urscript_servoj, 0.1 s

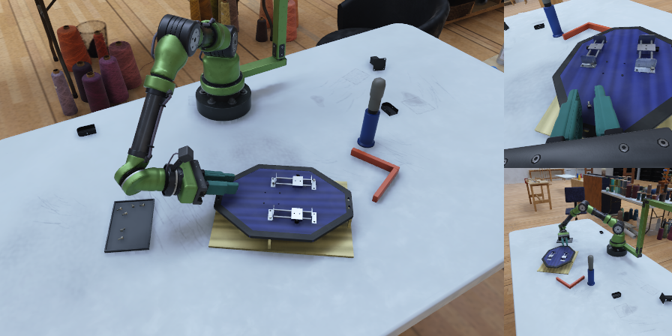R joints 42 57 -9 80 12 124 -12, 385 -175 75, 19 91 -37, 98 -20 0, 20. Camera 1015 -469 768, -64 36 -68, 49 87 -1
servoj([0.7272, 0.9976, -0.1536, 1.4010, 0.2019, 2.1563, -0.2160])
rq_move(201)

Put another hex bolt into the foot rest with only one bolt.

servoj([0.7988, 1.0862, -0.0626, 1.3263, 0.1227, 2.2827, -0.2774])
